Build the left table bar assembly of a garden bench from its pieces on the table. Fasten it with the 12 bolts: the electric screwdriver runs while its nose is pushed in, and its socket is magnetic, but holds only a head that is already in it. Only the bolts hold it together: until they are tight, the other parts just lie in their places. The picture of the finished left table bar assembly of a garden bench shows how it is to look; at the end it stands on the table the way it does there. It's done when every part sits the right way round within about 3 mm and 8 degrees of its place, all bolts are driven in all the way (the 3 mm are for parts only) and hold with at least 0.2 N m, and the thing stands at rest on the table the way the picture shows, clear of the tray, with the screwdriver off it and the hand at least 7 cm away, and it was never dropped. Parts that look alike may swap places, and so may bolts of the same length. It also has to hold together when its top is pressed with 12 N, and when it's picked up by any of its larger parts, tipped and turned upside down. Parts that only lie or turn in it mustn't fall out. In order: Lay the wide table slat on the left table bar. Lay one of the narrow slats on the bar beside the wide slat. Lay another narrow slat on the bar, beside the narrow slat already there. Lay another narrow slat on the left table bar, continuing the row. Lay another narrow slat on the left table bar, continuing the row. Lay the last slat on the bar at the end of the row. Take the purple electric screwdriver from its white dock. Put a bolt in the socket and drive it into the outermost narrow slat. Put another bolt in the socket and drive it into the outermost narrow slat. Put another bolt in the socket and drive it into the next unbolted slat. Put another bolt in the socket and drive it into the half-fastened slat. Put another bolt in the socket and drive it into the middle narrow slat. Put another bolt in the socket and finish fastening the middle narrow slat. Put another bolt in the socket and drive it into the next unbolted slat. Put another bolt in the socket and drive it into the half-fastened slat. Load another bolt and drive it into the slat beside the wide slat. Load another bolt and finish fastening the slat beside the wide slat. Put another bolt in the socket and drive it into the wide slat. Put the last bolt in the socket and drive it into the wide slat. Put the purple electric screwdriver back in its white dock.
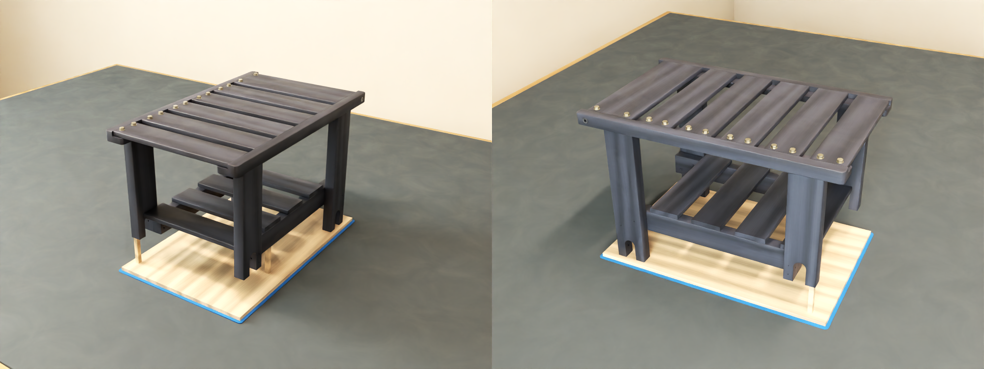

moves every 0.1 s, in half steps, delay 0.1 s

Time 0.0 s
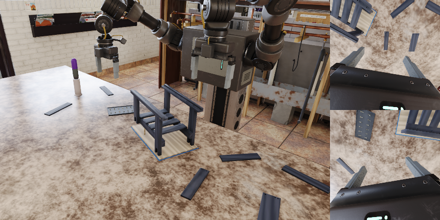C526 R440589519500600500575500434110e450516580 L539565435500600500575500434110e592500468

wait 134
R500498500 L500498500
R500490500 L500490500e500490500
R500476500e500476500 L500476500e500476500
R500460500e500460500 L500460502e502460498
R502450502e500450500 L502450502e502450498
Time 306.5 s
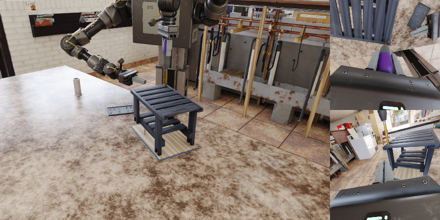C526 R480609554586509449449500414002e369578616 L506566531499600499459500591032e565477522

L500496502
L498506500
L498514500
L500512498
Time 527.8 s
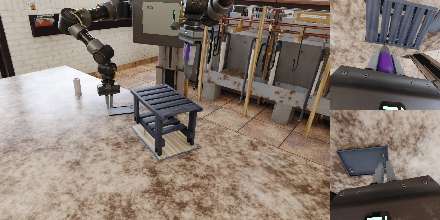C526 R432648556496600499409496459010e390540570 L527565493496600498459500591033e583481521

R504520490490506522500 L502512502
R504516494494504514500e532528486 L500512500
R502512498 Le498500500
R500510500e498520506 L498510500
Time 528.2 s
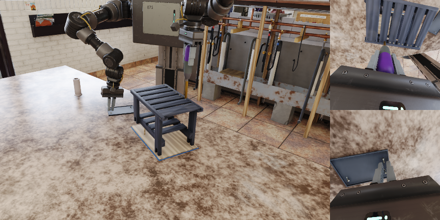C526 R433651554484599494409483463010e396545567 L527566493496600498459500591033e583482521

R500508500
R502506500 L500510500
R502506500
R504504500
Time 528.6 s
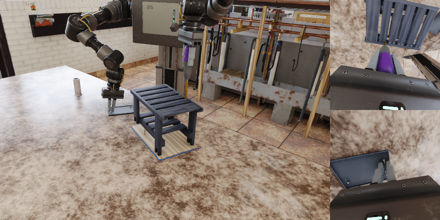C526 R433653554484599494409483463010e396547567 L526566493497600498459501591033e583481521

R504504500502500498500
R504502500502500494500
R504502502504500490500
R504502502506500486500
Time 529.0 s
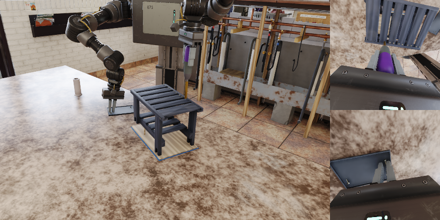C526 R433653554486599495408485463009e396547567 L527567493496600498459500591033e583481521

R504504502508500484500
R502504500508500484500
R502504500506500486500
R502504500502500490500
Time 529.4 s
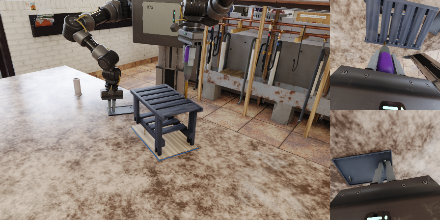C526 R434654555497600500407497463009e390547572 L527567493497600498459500591033e583481521

hold
hold
R500502500502500500491
hold
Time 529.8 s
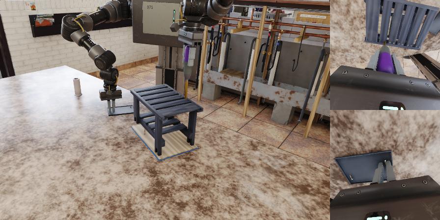C526 R434654555500600500407500463009e388547572 L527567493497600498459500591033e583481521

hold
hold
hold
hold
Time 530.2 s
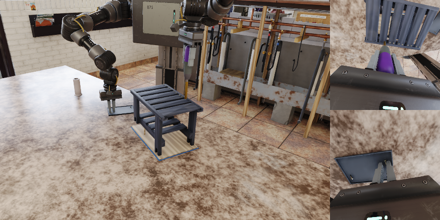C526 R434654555500600500407500463010e388547572 L527567493497600498459500591033e583481521

hold
hold
hold
hold
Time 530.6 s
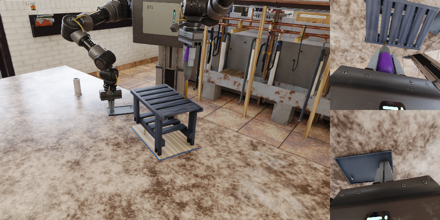C526 R434654555500600500407500463001e388547572 L527567493496600498459500591033e583481521

hold
hold
hold
hold
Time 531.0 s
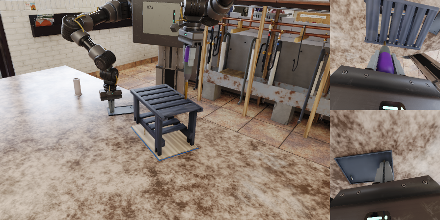C526 R434654555500600500407500463002e388547572 L527567493496600498459500591033e583481521

hold
hold
hold
hold
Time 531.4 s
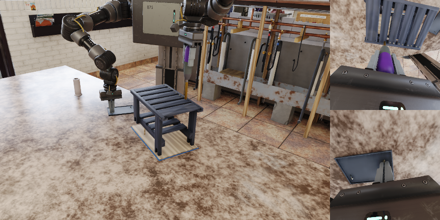C526 R434654555500600500407500463002e388547572 L527567493496600498459500591033e583481521

hold
hold
hold
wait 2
R502490500498500498500 L500508500
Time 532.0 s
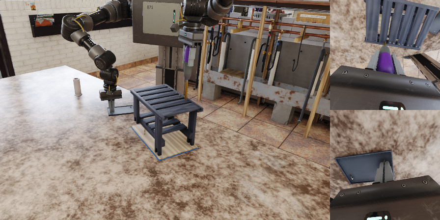C526 R434654555500600500407500463002e388547572 L527567493496600498459500591033e583481521

R506474498494496492500 L500510500
R522450498486488478500
R542434500476480464500
R558426503466474452500
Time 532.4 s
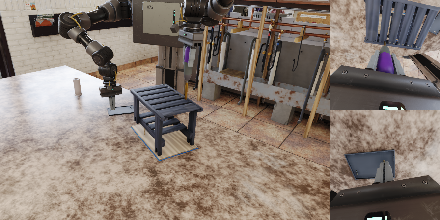C526 R438645555513599492411508456002e380543578 L527567493496600498459500591033e583482521

R568424503459472444500
R570424505453470442500
R570426505449472442500
R570430505445474443500e445562615 L500508500
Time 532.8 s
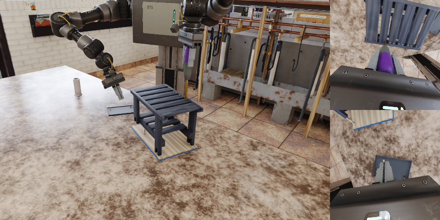C526 R450633556546585473425521437002e367546593 L527567493497600498459500591033e583482521

R572430505441478443500
R574428505439480445500
R576428505436484447500
R578432499438488451500 L500510500
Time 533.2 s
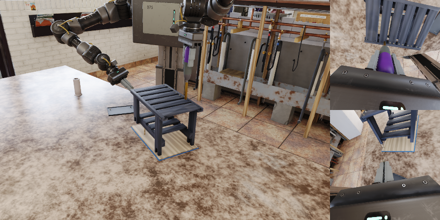C526 R465618556576548456443516419002e360559613 L527567493497600498459500591033e583482521

R576442493446494457500e538582512
R562462487462498470500
R546482484476500482500
R526496488
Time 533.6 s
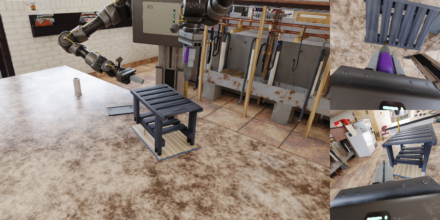C526 R479608554585511449449501414002e367576616 L527568493497600498459500591033e583482521

hold
hold
L500510500
hold
